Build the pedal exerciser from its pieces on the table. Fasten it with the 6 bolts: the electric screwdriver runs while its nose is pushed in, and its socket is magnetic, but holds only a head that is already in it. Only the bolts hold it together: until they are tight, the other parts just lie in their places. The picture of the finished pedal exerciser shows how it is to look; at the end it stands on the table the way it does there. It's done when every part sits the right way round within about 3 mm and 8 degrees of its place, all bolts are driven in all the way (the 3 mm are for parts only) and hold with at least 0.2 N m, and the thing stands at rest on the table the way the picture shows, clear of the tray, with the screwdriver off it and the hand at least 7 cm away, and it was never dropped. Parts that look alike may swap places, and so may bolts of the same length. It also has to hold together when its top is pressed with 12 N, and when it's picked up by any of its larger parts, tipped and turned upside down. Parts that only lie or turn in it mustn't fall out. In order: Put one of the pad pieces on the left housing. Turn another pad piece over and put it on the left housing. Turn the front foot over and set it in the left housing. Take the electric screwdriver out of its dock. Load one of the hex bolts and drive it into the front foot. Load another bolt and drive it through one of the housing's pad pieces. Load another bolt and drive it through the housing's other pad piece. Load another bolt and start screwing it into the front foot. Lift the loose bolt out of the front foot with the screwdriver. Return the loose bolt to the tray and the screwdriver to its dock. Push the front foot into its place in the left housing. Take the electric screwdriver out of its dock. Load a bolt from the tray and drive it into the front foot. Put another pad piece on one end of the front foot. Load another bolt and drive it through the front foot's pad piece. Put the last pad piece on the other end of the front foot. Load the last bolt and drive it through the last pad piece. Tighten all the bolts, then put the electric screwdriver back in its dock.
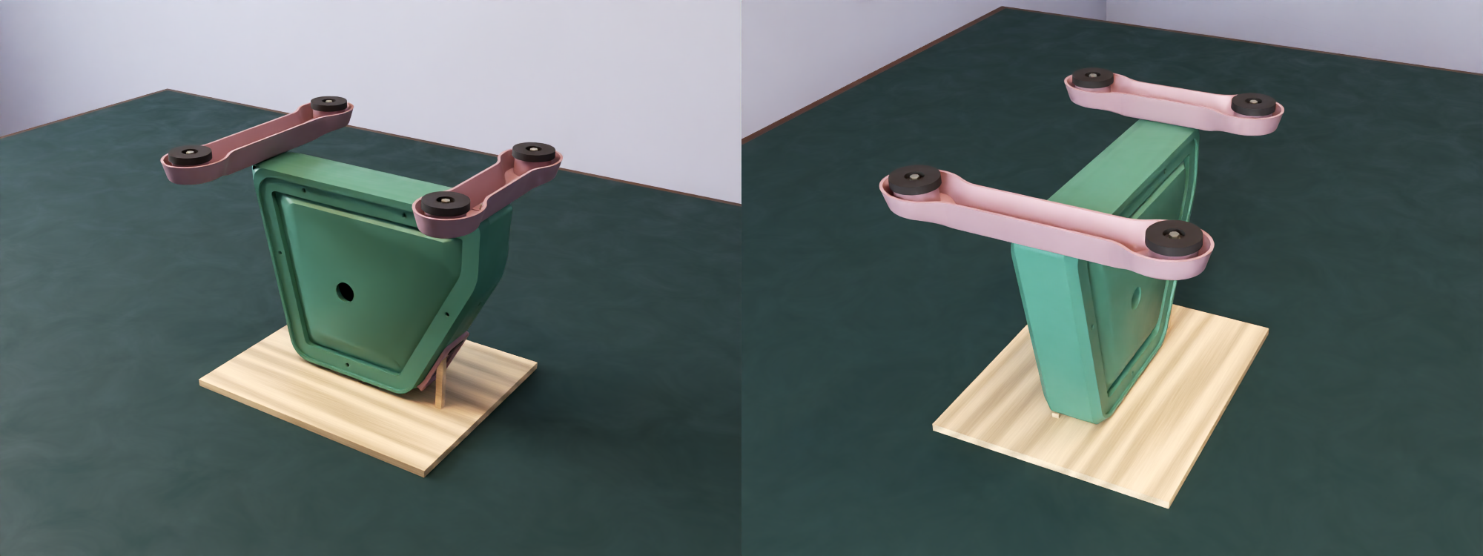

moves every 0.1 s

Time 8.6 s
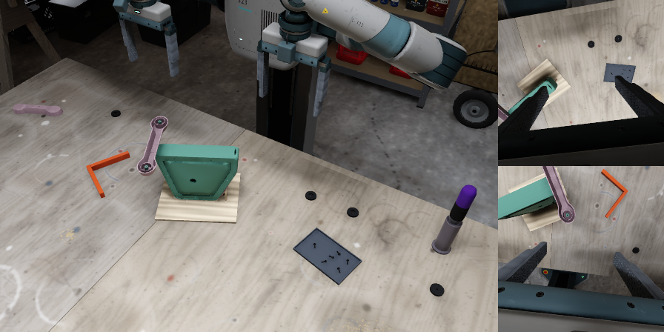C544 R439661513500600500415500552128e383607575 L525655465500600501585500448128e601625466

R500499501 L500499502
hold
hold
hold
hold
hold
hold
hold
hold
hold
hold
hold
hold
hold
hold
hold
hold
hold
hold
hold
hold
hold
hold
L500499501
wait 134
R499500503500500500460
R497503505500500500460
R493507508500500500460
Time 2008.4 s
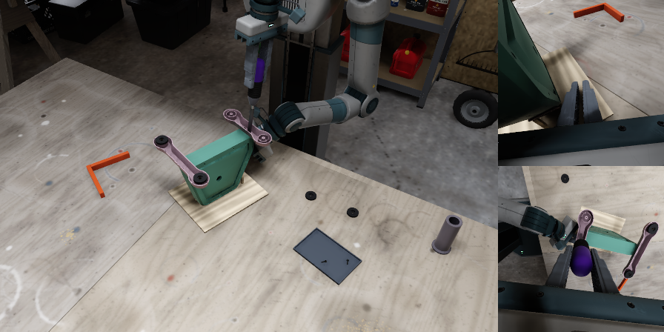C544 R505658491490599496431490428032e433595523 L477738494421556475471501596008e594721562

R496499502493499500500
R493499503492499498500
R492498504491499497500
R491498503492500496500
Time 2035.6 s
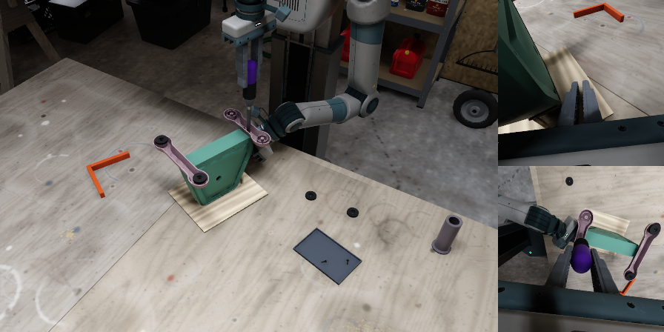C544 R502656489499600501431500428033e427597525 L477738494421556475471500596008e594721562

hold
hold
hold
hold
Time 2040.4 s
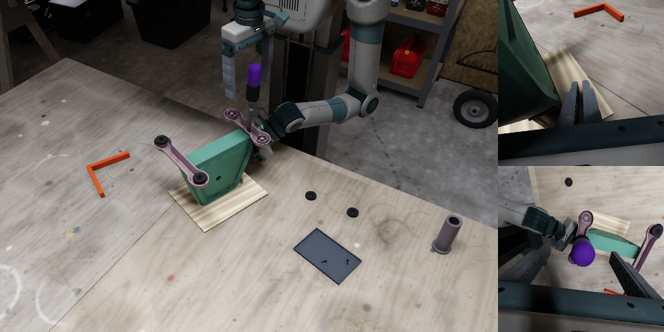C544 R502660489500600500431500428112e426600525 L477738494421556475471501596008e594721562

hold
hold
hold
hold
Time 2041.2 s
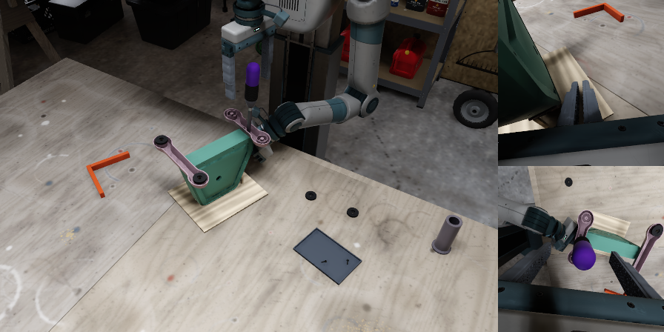C544 R502660489500600500431500428112e426600525 L477738494421556475471501596008e594721562

hold
hold
hold
hold
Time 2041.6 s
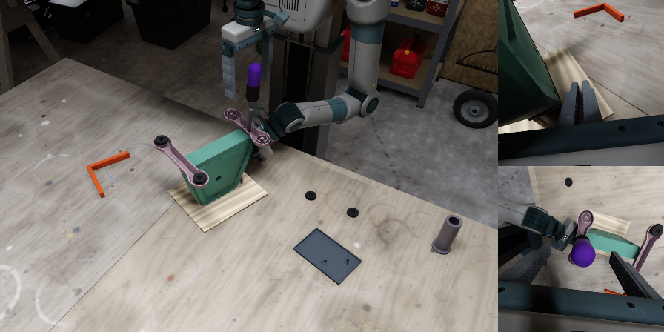C544 R502660489500600500431500428112e426600525 L477738494421556475471501596008e594721562

hold
hold
hold
hold
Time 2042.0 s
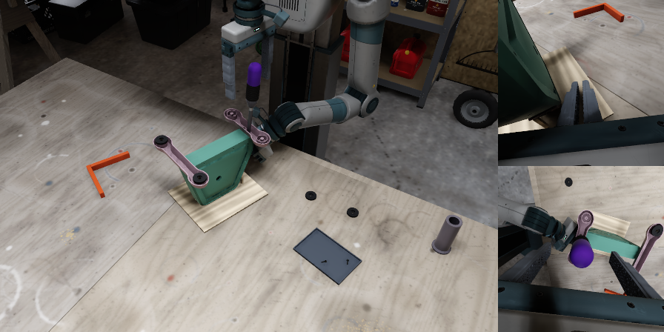C544 R502660489500600500431500428112e426600525 L477738494421556475471501596008e594721562

hold
hold
hold
hold
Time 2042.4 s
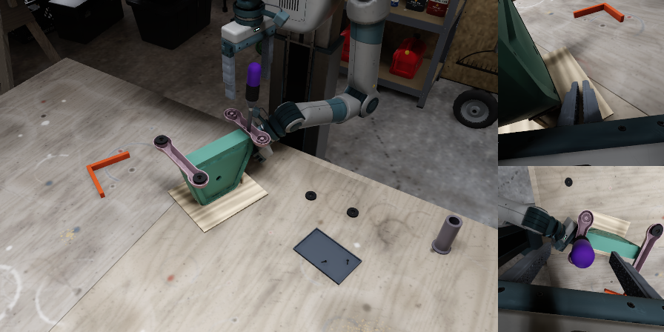C544 R502660489500600500431500428112e426600525 L477738494421556475471501596008e594721562

hold
hold
hold
hold
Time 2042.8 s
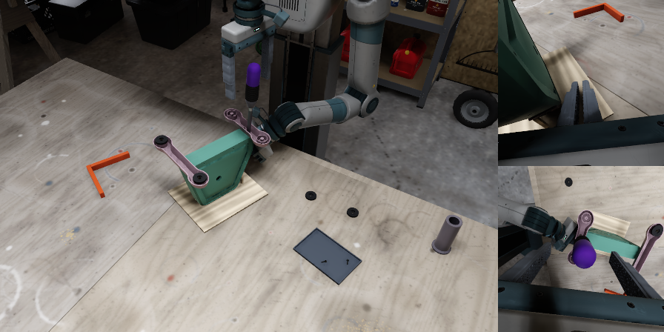C544 R502660489500600500431500428112e426600525 L477738494421556475471501596008e594721562

hold
hold
hold
R500500499500503500500e500496500
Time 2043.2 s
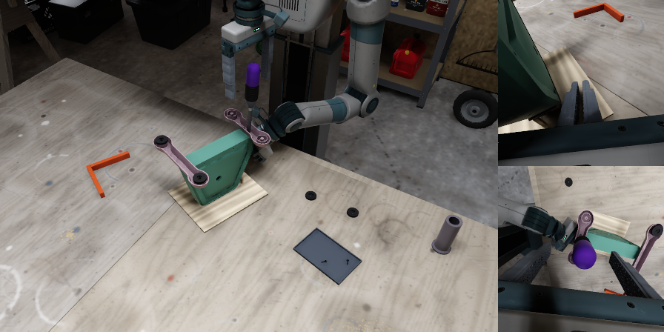C544 R502660489500600500431500428112e426600525 L477738494421556475471501596008e594721562

R500500499500507500500
R500500498501514501500
R501500498501522501500
R501500498502529502500
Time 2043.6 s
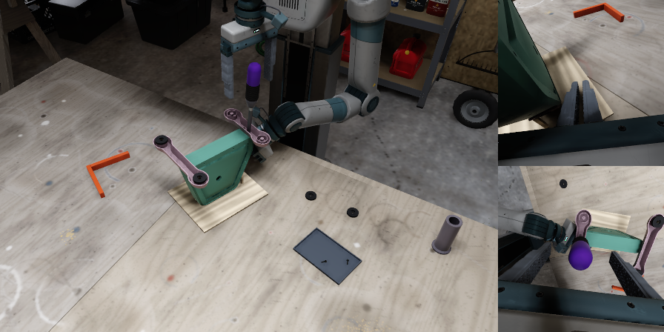C544 R502660488499600501420500440112e426598525 L477738494421556475471501596008e594720562

R501500497502534502500
R501500497502537502500
R501500497502538503500
R501500497501536503500
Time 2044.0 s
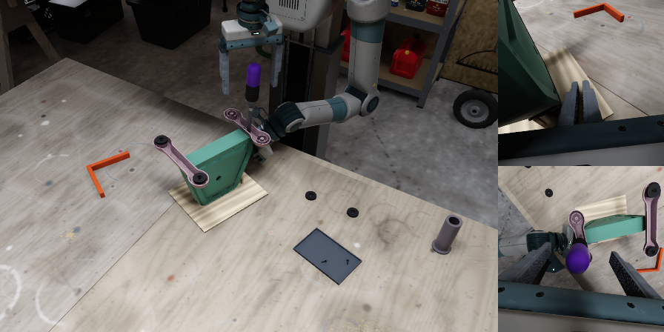C544 R502660487498600503405499470112e429596524 L477738494421556475471501596008e594720562

R501500497501532503500
R501500497501525502500
R501499497501518501500
R500499498500510501500
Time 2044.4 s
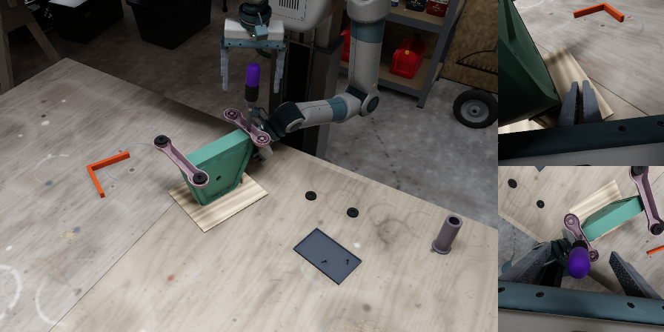C544 R503660487496600505400496501112e431595523 L477738494421556475471500596008e594720562

hold
R500500500
hold
hold
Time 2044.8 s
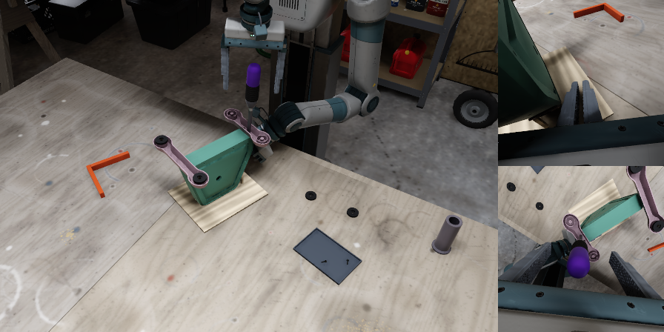C544 R503659486496600505400495505112e432594523 L477738494421556475471500596008e594720562

hold
hold
hold
hold
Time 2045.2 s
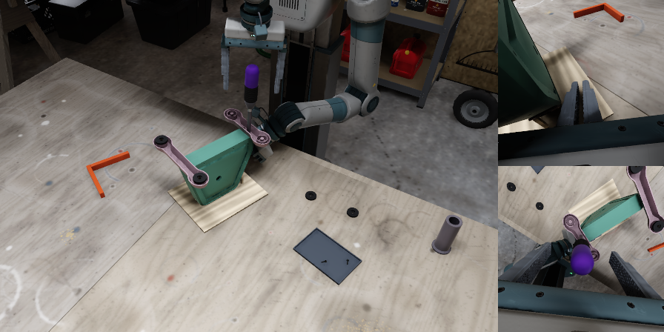C544 R503659486496600505400495504112e432594523 L477738494421556475471500596008e594720562

hold
hold
hold
hold
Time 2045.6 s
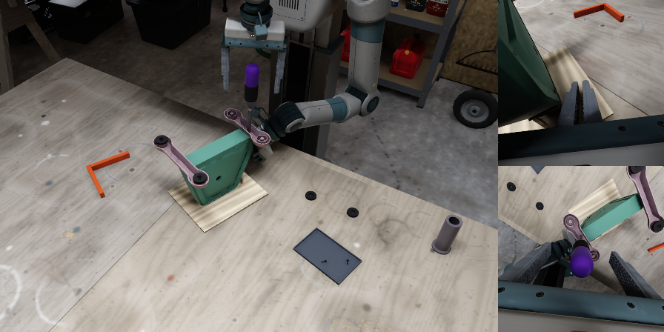C544 R503659486496600505400495504112e432594523 L477738494421556475471500596008e594720562

hold
hold
hold
hold
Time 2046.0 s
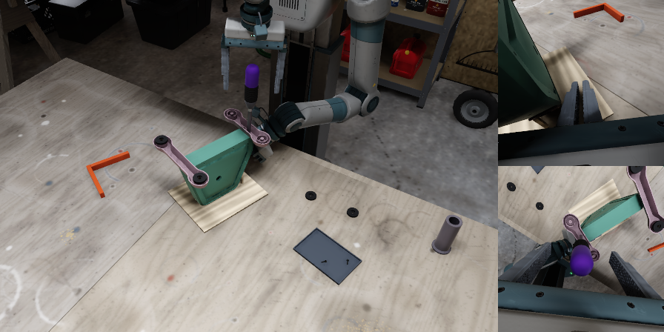C544 R503659486496600505400495504112e432594523 L477738494421556475471500596008e594720562

hold
hold
hold
hold
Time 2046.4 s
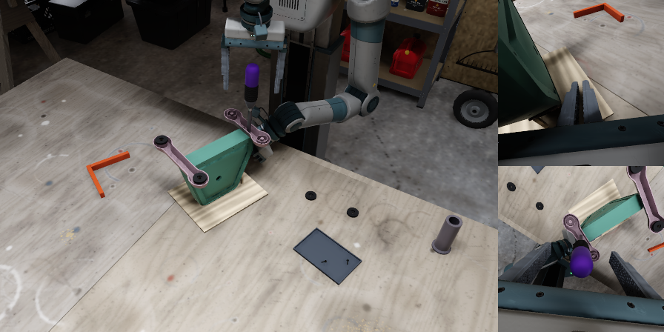C544 R503659486496600505400495504112e432594523 L477738494421556475471500596008e594720562

hold
hold
hold
hold
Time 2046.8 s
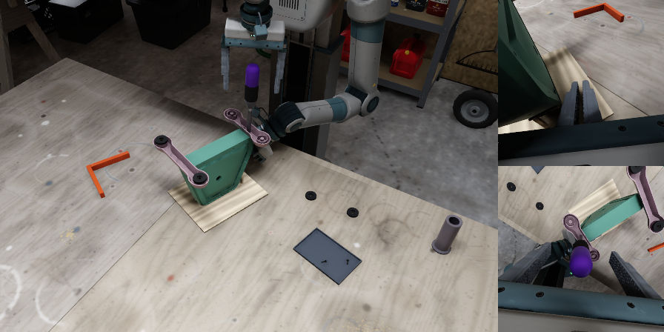C544 R503659486496600505400495504112e432594523 L477738494421556475471500596008e594720562

hold
hold
hold
hold
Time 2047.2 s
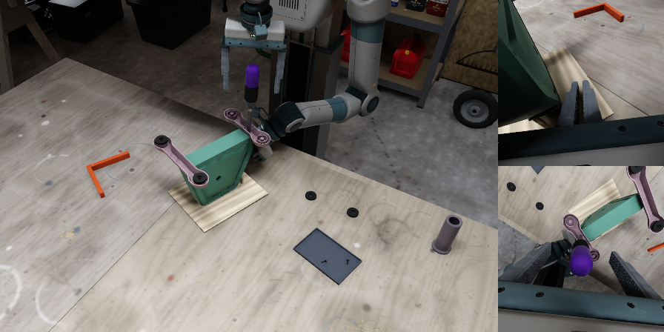C544 R503659486496600505400495504112e432594523 L477738494421556475471500596008e594720562

hold
hold
hold
hold
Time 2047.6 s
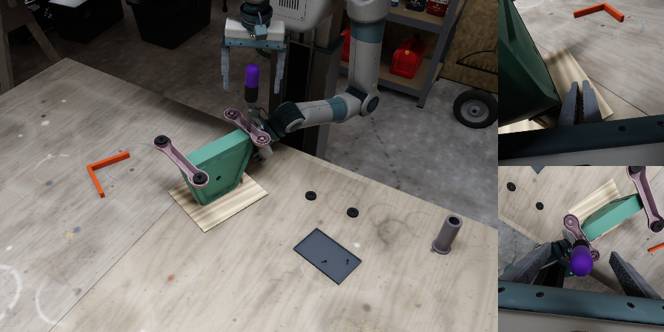C544 R503659486496600505400495504112e432594523 L477738494421556475471500596008e594720562

hold
hold
hold
hold
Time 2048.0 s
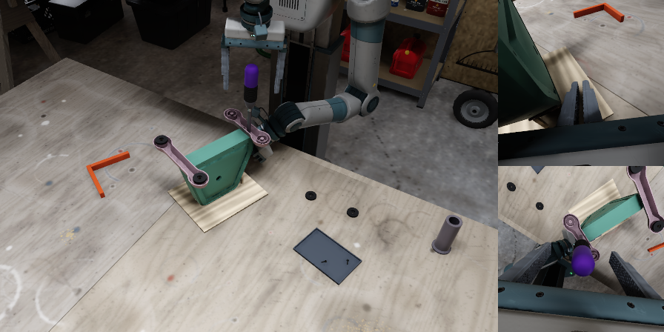C544 R503659486496600505400495504112e432594523 L477738494421556475471500596008e594720562

hold
hold
hold
hold
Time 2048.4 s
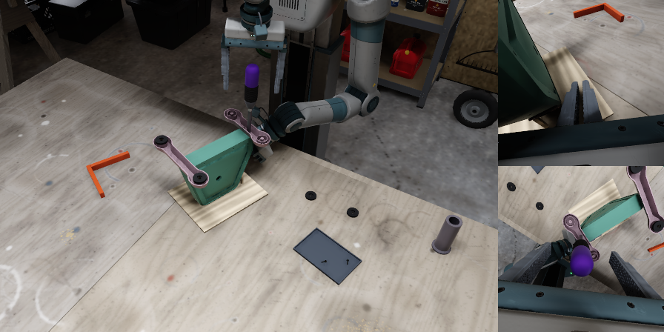C544 R503659486496600505400495504112e432594523 L477738494421556475471500596008e594720562

hold
hold
hold
hold
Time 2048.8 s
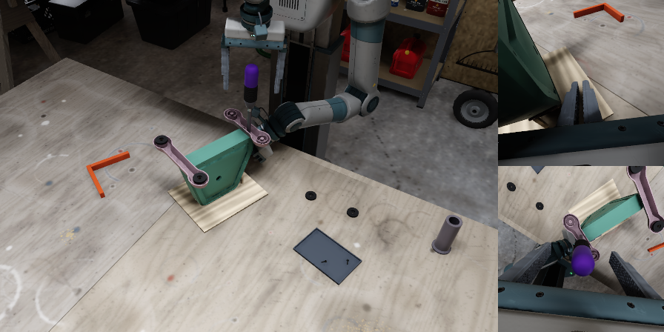C544 R503659486496600505400495504112e432594523 L477738494421556475471500596008e594720562

hold
hold
hold
hold
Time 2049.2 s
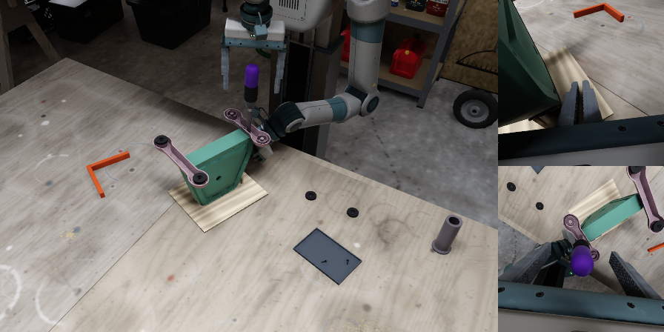C544 R503659486496600505400495504112e432594523 L477738494421556475471500596008e594720562

hold
hold
hold
hold
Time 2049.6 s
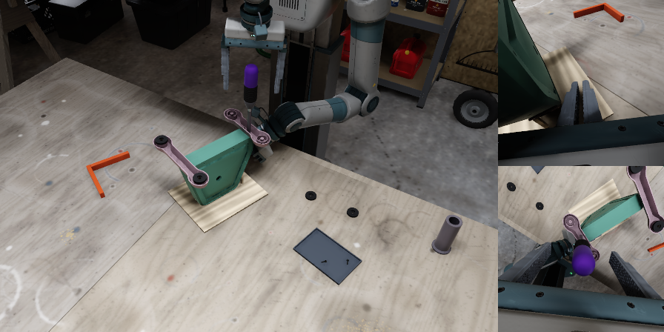C544 R503659486496600505400495504112e432594523 L477738494421556475471500596008e594720562

hold
hold
hold
hold
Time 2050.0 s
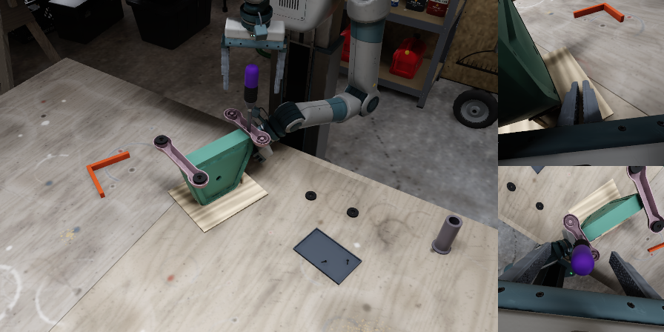C544 R503659486496600505400495504112e432594523 L477738494421556475471500596008e594720562

hold
hold
hold
hold
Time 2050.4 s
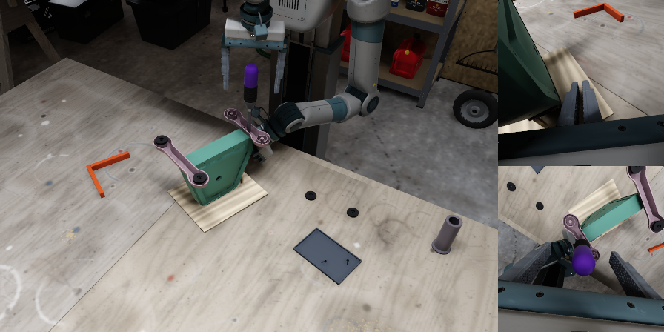C544 R503659486496600505400495504112e432594523 L477738494421556475471500596008e594720562

hold
hold
hold
hold
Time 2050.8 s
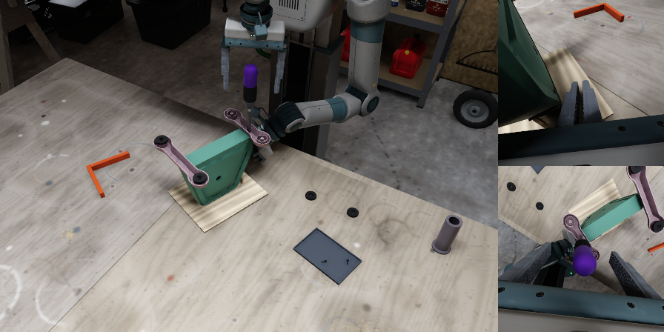C544 R503659486496600505400495504112e432594523 L477738494421556475471500596008e594720562

hold
hold
hold
hold
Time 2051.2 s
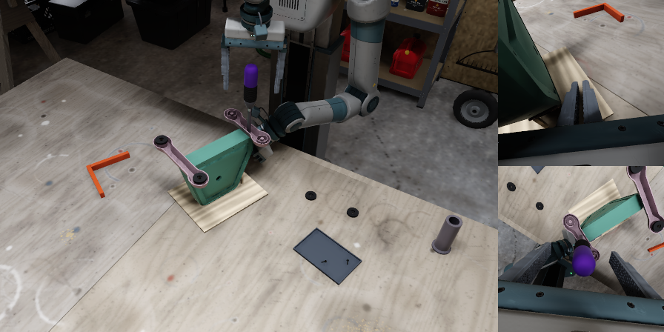C544 R503659486496600505400495504112e432594523 L477738494421556475471500596008e594720562

hold
hold
hold
hold
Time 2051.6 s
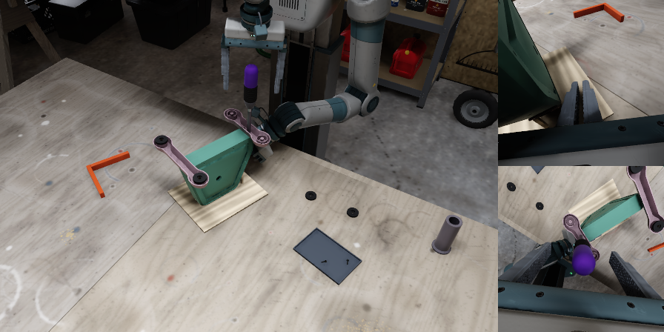C544 R503659486496600505400495504112e432594523 L477738494421556475471500596008e594720562

hold
hold
hold
hold
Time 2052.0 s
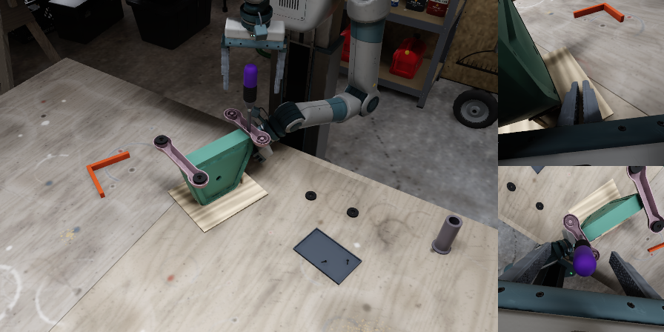C544 R503659486496600505400495504112e432594523 L477738494421556475471500596008e594720562

hold
hold
hold
hold
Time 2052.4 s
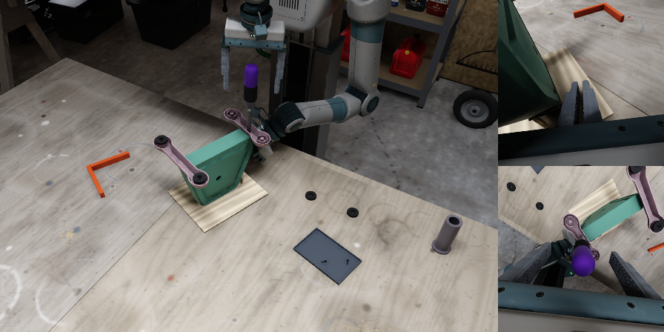C544 R503659486496600505400495504112e432594523 L477738494421556475471500596008e594720562

hold
hold
hold
hold
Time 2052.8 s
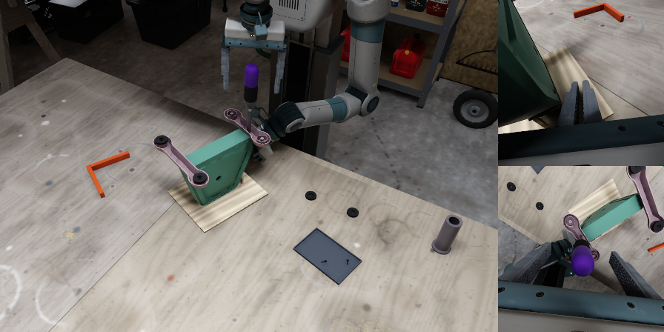C544 R503659486496600505400495504112e432594523 L477738494421556475471500596008e594720562

hold
hold
hold
hold
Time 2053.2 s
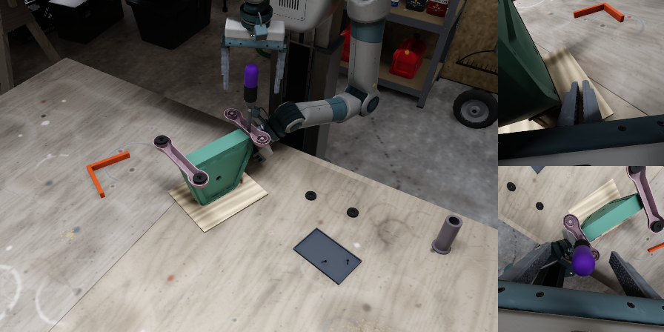C544 R503659486496600505400495504112e432594523 L477738494421556475471500596008e594720562

hold
hold
hold
hold
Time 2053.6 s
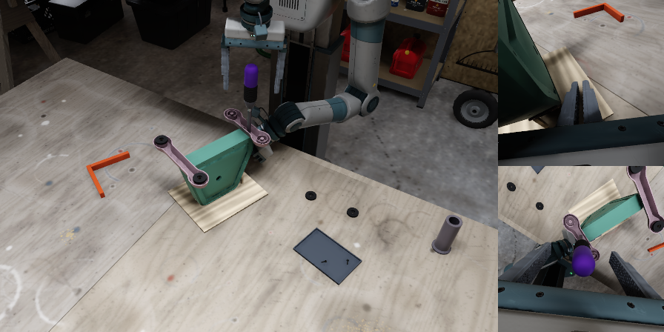C544 R503659486496600505400495504112e432594523 L477738494421556475471500596008e594720562

hold
hold
hold
hold
